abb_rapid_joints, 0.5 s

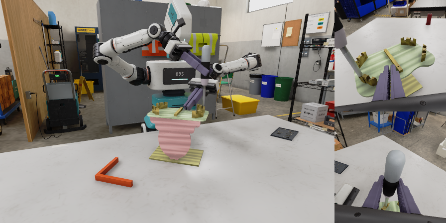R joints 122 40 -96 90 -73 50 9, 605 -58 340, 58 58 -57, 70 -71 -1, 32. L joints 108 26 -102 104 -112 29 44, 549 -107 195, 50 -72 -49, -82 -57 0, 4. Torso joints 206. Base. Camera 1328 -427 409, -92 27 -27, 29 96 0
T_ROB_R: MoveAbsJ [122.3,39.6,-95.8,89.8,-72.8,49.8,9.3], vmax, fine, tool0;
T_ROB_R: g_MoveTo 32.0;
T_ROB_L: MoveAbsJ [107.9,26.2,-101.8,103.7,-112.5,28.8,43.5], vmax, fine, tool0;
T_ROB_L: g_MoveTo 3.7;
Set_torso [205.8];
Set_base [0.0,0.0,0.0];

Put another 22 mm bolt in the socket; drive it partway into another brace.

T_ROB_R: MoveAbsJ [123.6,37.4,-93.2,83.4,-69.4,54.3,5.6], vmax, fine, tool0;
T_ROB_R: g_MoveTo 0.0;
T_ROB_L: MoveAbsJ [108.5,26.1,-102.5,103.5,-111.5,28.8,43.1], vmax, fine, tool0;
T_ROB_L: g_MoveTo 6.8;
Set_torso [206.7];
